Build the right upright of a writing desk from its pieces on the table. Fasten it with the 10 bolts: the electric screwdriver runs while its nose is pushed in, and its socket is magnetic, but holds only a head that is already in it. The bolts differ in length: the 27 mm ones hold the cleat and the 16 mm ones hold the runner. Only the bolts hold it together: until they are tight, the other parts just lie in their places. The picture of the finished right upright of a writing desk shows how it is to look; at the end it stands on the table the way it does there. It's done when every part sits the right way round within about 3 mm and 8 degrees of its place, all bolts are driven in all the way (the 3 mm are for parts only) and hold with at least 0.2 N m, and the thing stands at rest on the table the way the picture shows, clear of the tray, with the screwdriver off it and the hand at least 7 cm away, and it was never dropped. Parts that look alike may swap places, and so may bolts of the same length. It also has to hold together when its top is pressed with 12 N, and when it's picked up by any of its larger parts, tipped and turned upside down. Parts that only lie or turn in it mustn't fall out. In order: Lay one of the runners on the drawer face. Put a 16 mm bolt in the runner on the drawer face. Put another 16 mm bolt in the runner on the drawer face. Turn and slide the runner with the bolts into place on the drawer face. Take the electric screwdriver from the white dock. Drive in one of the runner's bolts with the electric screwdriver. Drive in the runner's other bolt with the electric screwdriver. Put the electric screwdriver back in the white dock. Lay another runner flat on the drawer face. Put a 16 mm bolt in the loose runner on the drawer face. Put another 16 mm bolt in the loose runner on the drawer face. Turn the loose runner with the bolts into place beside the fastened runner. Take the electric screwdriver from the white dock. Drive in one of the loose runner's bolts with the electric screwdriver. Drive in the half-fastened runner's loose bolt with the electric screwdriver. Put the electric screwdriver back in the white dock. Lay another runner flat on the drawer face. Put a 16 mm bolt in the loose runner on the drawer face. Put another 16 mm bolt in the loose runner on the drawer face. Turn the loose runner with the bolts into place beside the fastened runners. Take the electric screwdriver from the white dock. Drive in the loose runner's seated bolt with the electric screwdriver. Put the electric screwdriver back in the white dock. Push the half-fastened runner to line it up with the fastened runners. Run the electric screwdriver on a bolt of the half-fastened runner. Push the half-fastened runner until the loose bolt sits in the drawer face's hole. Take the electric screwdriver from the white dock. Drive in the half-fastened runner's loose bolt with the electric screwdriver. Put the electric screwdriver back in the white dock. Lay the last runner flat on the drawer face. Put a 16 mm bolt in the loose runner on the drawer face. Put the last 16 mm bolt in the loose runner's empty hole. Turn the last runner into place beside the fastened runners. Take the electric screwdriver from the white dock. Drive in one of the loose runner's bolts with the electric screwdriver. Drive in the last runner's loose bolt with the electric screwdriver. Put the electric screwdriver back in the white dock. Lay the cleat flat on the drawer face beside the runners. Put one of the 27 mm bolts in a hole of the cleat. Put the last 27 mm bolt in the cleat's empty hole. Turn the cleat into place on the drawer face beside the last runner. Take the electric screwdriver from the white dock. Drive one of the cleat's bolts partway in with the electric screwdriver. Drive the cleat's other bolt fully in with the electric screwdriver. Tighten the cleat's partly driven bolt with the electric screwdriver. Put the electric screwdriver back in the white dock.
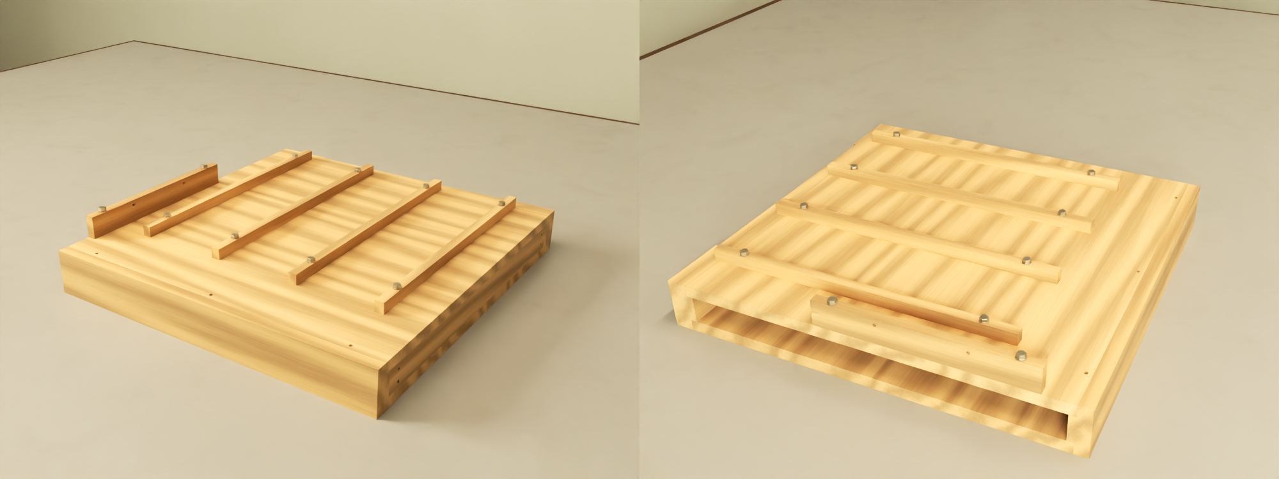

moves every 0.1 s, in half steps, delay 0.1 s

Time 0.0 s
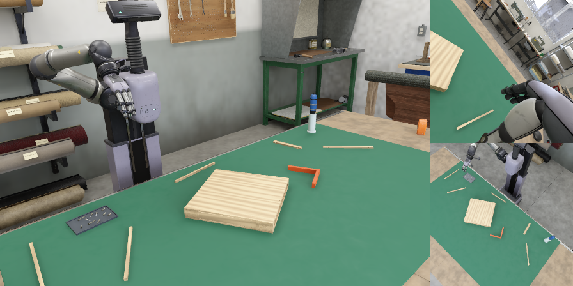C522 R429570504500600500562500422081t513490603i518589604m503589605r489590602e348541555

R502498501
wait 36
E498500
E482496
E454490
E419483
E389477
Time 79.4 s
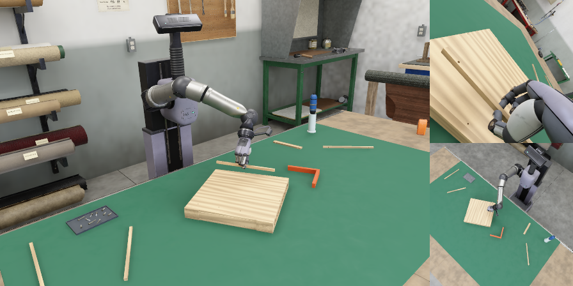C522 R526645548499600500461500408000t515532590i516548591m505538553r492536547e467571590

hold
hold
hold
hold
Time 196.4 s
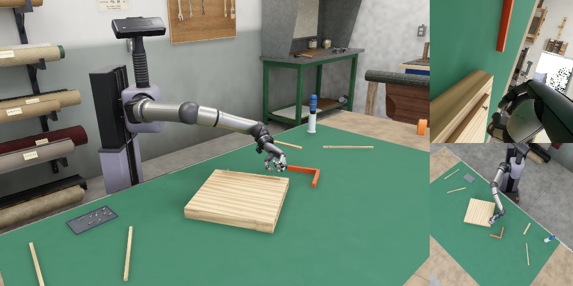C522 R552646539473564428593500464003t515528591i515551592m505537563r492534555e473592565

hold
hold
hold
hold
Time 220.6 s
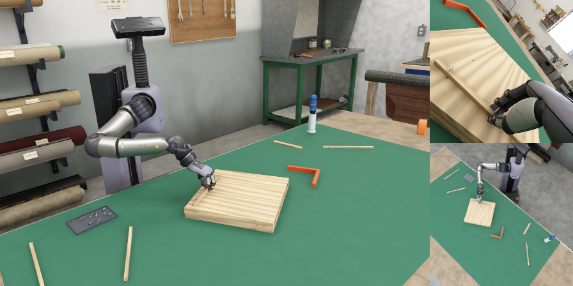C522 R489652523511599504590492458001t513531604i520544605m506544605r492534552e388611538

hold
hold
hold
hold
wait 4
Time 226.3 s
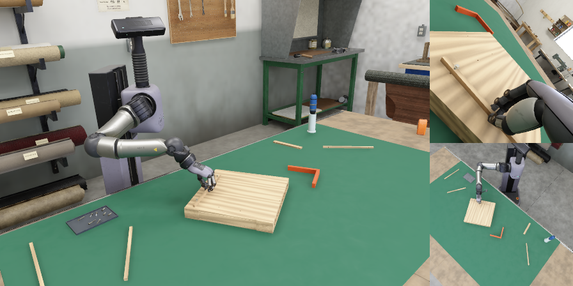C522 R489652522511599505594492468000t513531604i520544605m506543605r492534553e388611538

hold
hold
hold
hold
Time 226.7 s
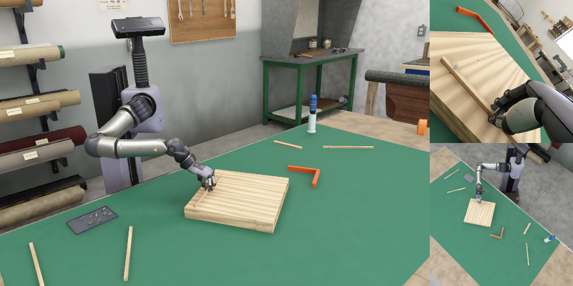C522 R489652522511599505595492469000t513531604i520544605m506544605r492534553e388611538

hold
hold
hold
hold
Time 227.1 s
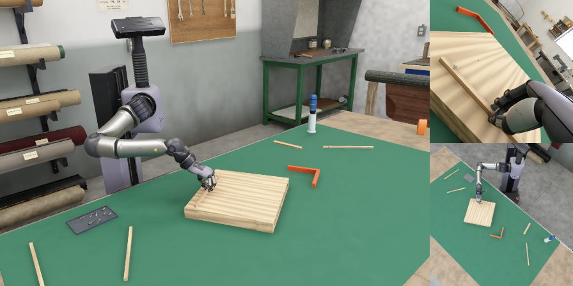C522 R489652522510599505595492469000t512531604i520544605m506544605r492534553e388611538

hold
hold
hold
hold
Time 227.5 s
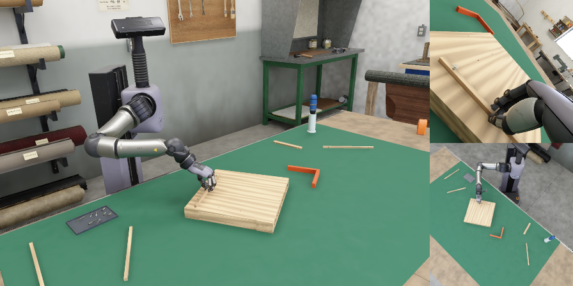C522 R489652522510599505595492469000t512531604i520544605m506543605r492534553e388611538

hold
hold
hold
hold
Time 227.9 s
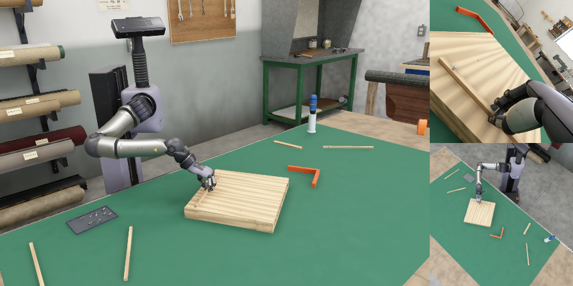C522 R489652522511599505595492469000t512531604i520544605m506544605r492534553e388611538

hold
hold
hold
hold
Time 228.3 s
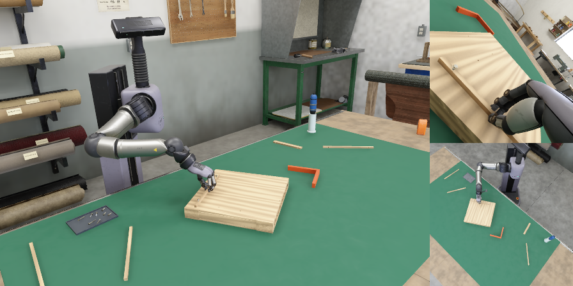C522 R489652522510599505595492469000t512531604i520544605m506544605r492534553e388611538

hold
hold
hold
hold
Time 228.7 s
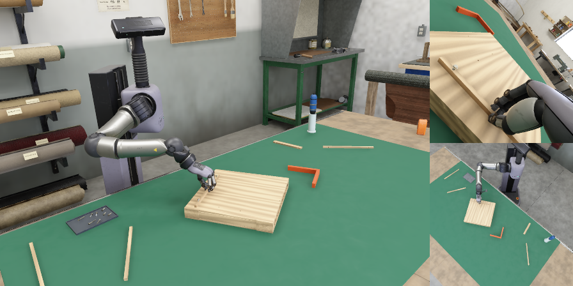C522 R489652522510599505595492469000t512531604i520544605m506543605r492534553e388611538

hold
hold
hold
hold
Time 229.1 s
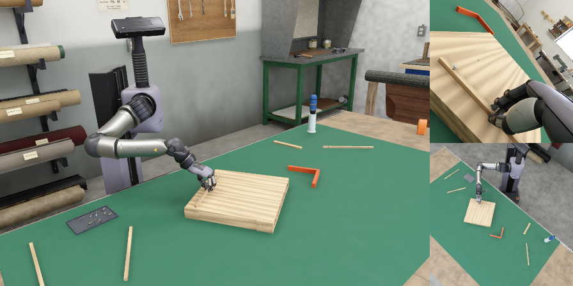C522 R489652522510599505595492469000t512531604i520544605m506544605r492534553e388611538

hold
hold
hold
hold
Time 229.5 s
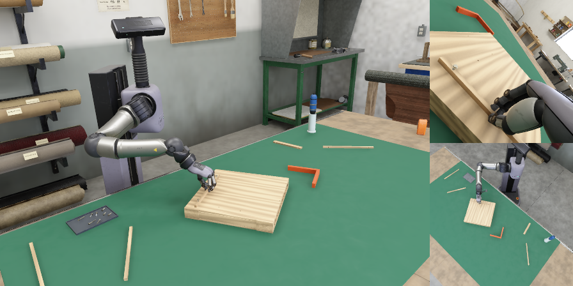C522 R489652522510599505595492469000t512531604i520544605m506544605r492534553e388611538

hold
hold
hold
hold
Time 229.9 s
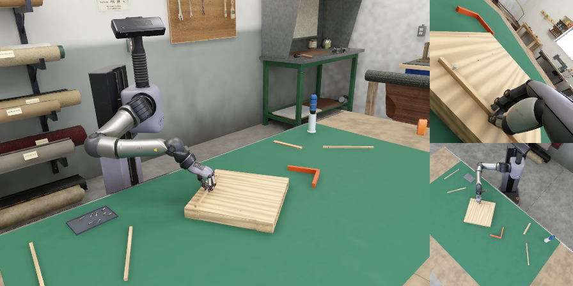C522 R489652522510599505595492469000t512531604i520544605m506544605r492534553e388611538

hold
R501500503499498502500
R499500502
hold
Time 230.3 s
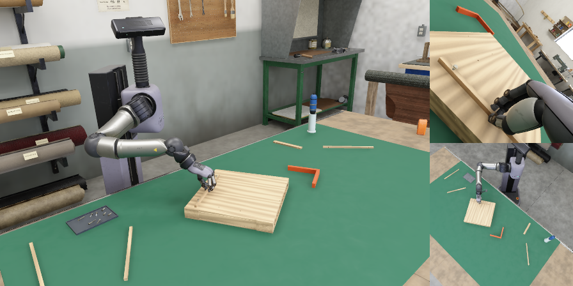C522 R489652522510599505595492469000t512531604i520544605m506544605r492534553e388611538

hold
hold
hold
R502500501
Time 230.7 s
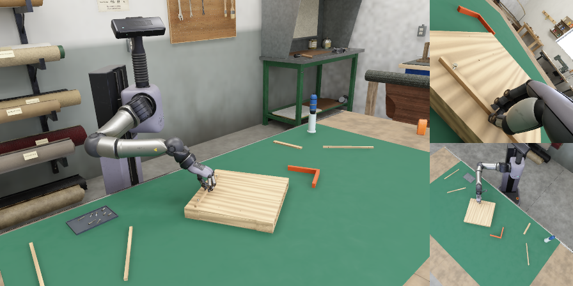C522 R489652522510599505595492470000t512532604i520544605m506544605r492534553e388611538

hold
hold
hold
hold
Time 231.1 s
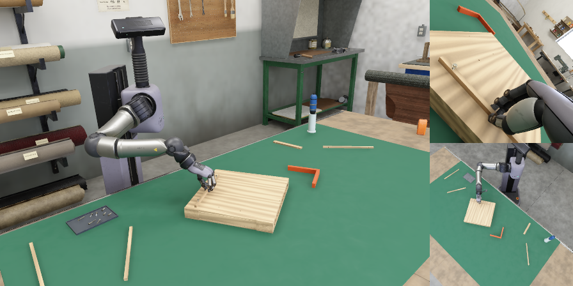C522 R489652522510599505595492470000t512531604i520544605m506544605r492534553e389611538

hold
hold
hold
hold
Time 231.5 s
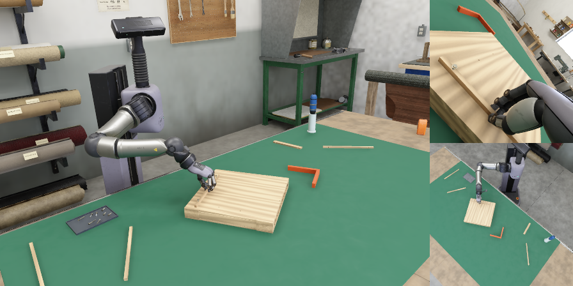C522 R489652522510599505595492470000t513531604i520544605m506544605r492534553e389611538

hold
hold
hold
hold
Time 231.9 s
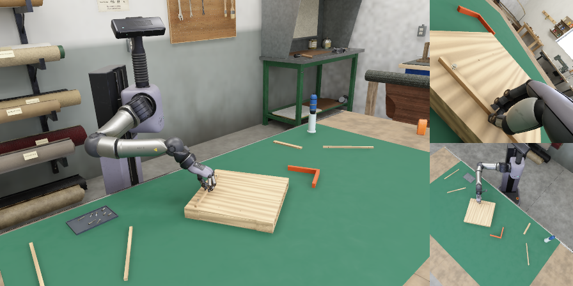C522 R489652522510599505595492470000t513531604i520544605m506544605r492534553e389611538

hold
hold
hold
hold
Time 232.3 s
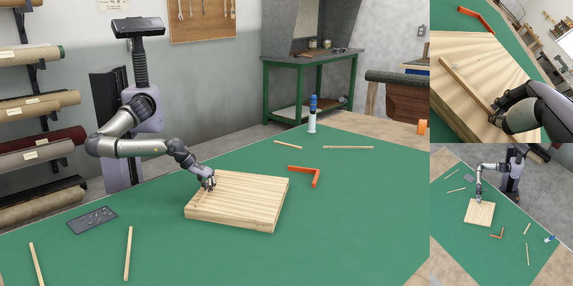C522 R489652522510599505595492470000t513531604i520544605m506544605r492534553e389611538

hold
hold
hold
hold
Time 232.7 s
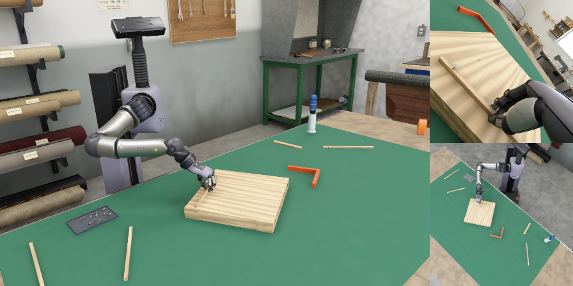C522 R489652522510599505595492470000t513531604i520544605m506544605r492534553e389611538

hold
hold
hold
hold
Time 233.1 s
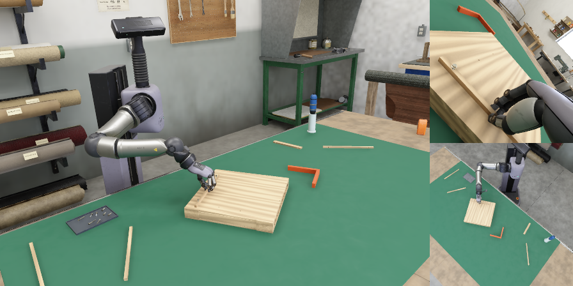C522 R489652522510599505595492470000t513531604i520544605m506544605r492534553e389611538

hold
hold
hold
hold
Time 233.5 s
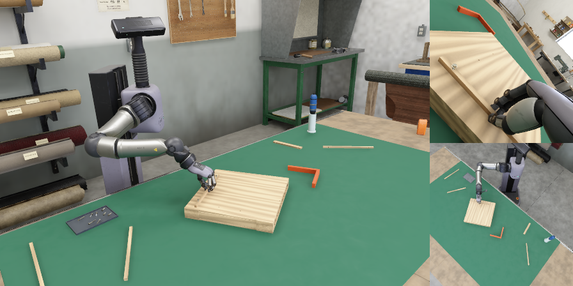C522 R489652522510599505595492470000t513531604i520544605m506544605r492534553e389611538

hold
hold
hold
hold
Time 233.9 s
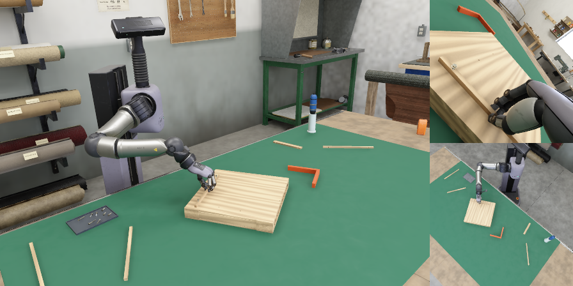C522 R489652522510599505595492470000t513531604i520544605m506544605r492534553e389611538

Rt500502500
hold
Rr500500499
Ri499498500m500499500
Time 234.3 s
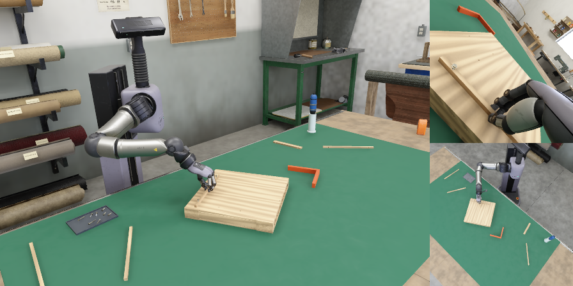C522 R489652522510599505595492470000t513532604i520544605m506544605r492534553e389611538

Ri500499500
Rt500501500m500499500r500500501
Rt500499500i500501500m500501500r500500501
Rt500498500i500503500m500503500
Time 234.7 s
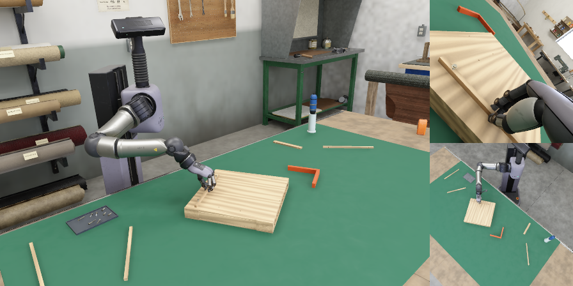C522 R489652522510599505595492470000t513532604i520544605m506543605r492534552e389611538

hold
Rt500498500
Rt500496500i500503500m500503500
Rt500495500
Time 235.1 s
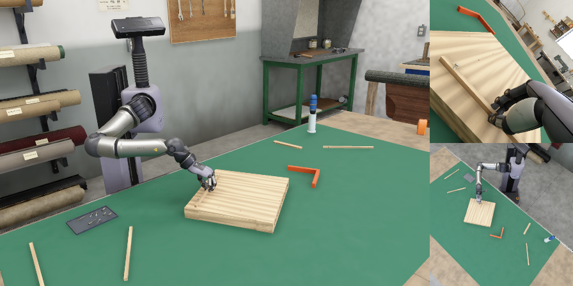C522 R489652522510599505595492470003t513531604i520546605m506546605r492534553e389611538

Rt500495501
Rt500496501i500502500m500502500
Rt500494501i500504500m500505500r500500501
Ri500504500
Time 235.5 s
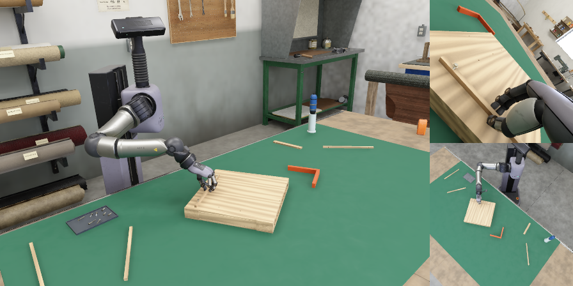C522 R489652522510599505595492470009t513527604i520549605m506549605r492534553e389611538

Rt500496500r500500502
Ri500502500
hold
Rt500497501
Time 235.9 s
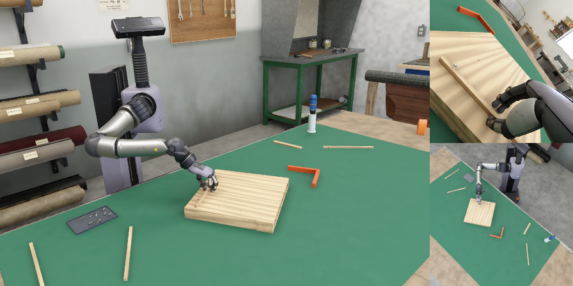C522 R489652522510599505595492470015t513525604i520553605m506553605r492534555e389611538

hold
hold
hold
hold
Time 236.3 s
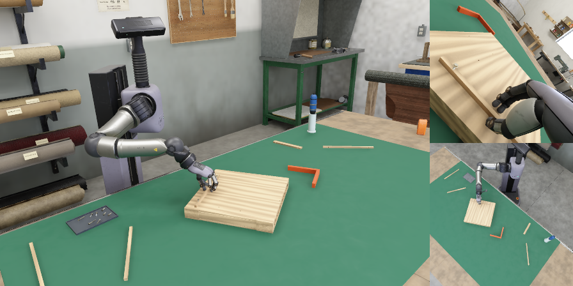C522 R489652522510599505595492470016t512525604i520553605m506553605r492534555e389611538

hold
hold
R499492502
R499482502
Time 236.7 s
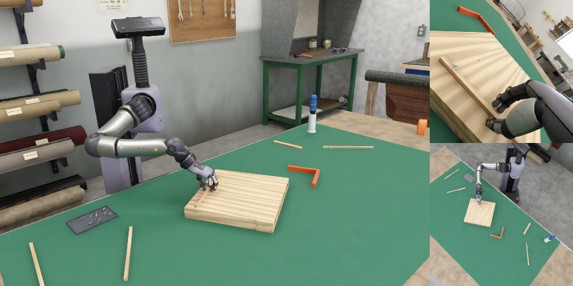C522 R489652522510599505595492470016t513525604i520553605m506553605r492534555e389611538

R499470502
R501464503t500501500
R502472501t500502500
hold
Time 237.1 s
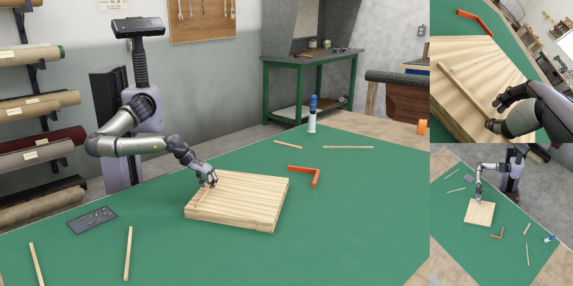C522 R489648522510599505595492470018t512523605i520553605m506553605r492534555e388611538

R502492501t500502500
hold
hold
hold
hold
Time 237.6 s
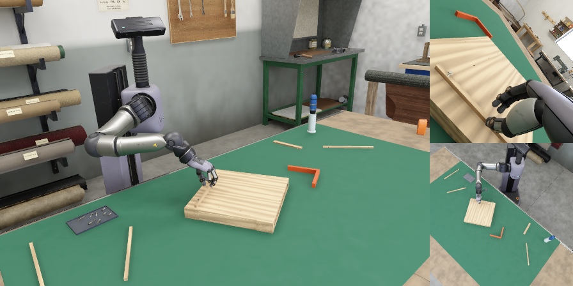C522 R489647522510599505595492470015t513525605i520553605m506553605r492534555e389611538

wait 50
E502499
E515498
E540494
E572489
E603484
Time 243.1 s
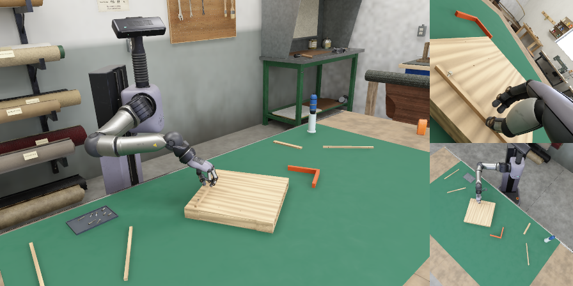C522 R489647522510599505595492470015t513525605i520553605m506553605r492534555e389611538

E629480
E647478
E654477
E651477
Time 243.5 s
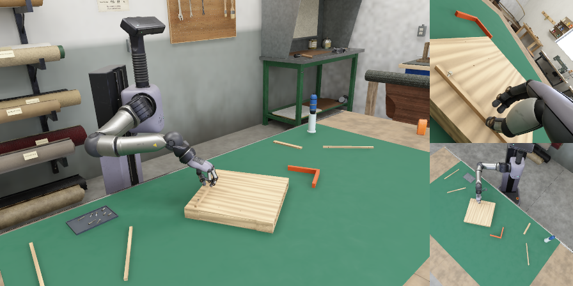C522 R489647522510599505595492470015t513525605i520553605m506553605r492534555e389611538

E638479
E616482
E586487
E551492
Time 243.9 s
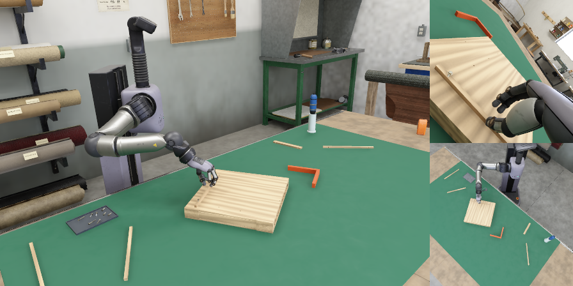C522 R489647522510599505595492470015t513525605i520553605m506553605r492534555e389611538

hold
hold
hold
hold
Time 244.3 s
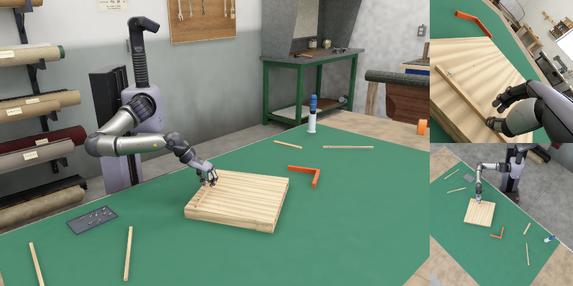C522 R489647522510599505595492470015t513525605i520553605m506553605r492534555e389611538

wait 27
R501480503
R501452504
R501416504
R501388504
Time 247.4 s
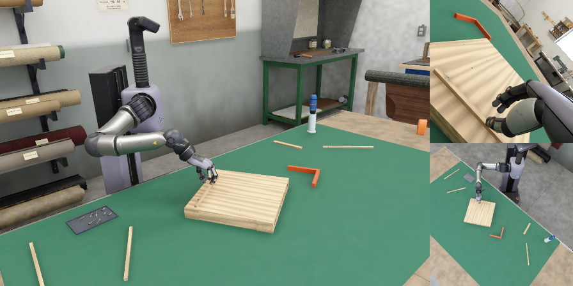C522 R489643522510599505595492470015t513525605i520553605m506553605r492534555e389610538

R499370504
R499362502
R504362508504498499500
R510366514513494498500
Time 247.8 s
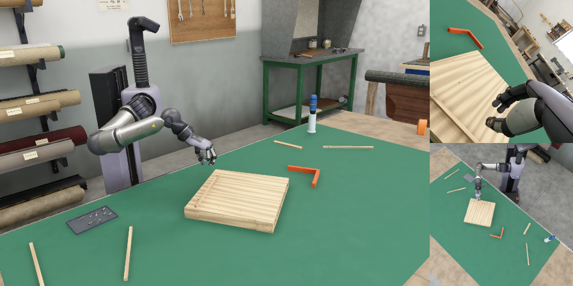C522 R489623523510599505595492470015t513525605i520554605m506553605r492534555e392608536

R521388530527488494500
R534416549543482491500
R541446565556478491500
R547466573565476490500
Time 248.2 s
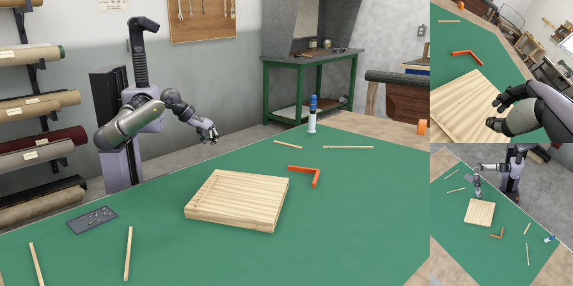C522 R492606528512597521597494475015t513525605i520554605m506553605r492534555e400603534

R548476575567474489500
R550480576569474490500
R555480582567474489500
R562480593566476493500
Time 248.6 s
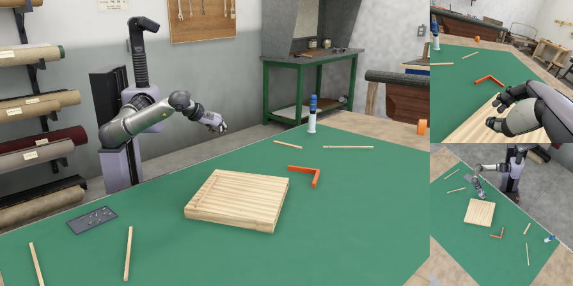C522 R500602541511582556599496487015t513525605i520554605m506553605r492534555e405599532

R567478601561478495500
R573478609558480498500
R574476612555482500500
R575474614552482501500
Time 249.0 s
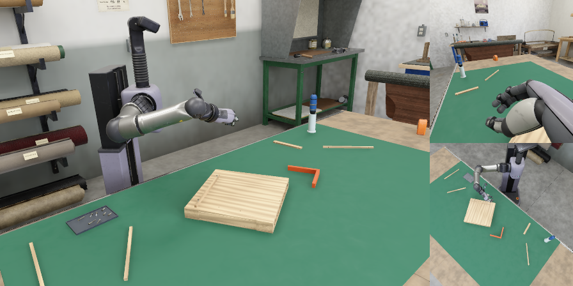C522 R510598557504559580600496499015t513525605i520554605m506553605r492534555e413595532

R575474616548482501500
R574474618546484503500
R574476618543484504500t500498500i500501500m500501500
R572476617542484506500t500499500i499500500
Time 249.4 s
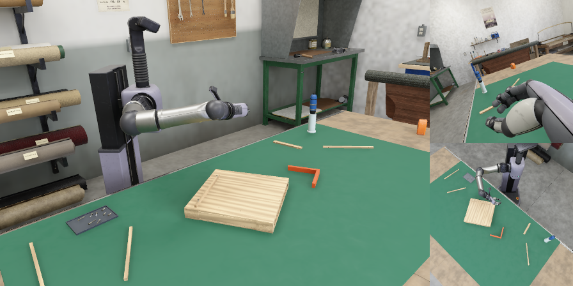C522 R522593576494536593600496507015t513525605i520554605m506553605r492534555e426589533

R574474618540486505500t500491500i500508500m500509500
R574474618540486507500i500509500e601504538
R574474618538486507500
R572476617538486507500t500493499i500508500m500508500
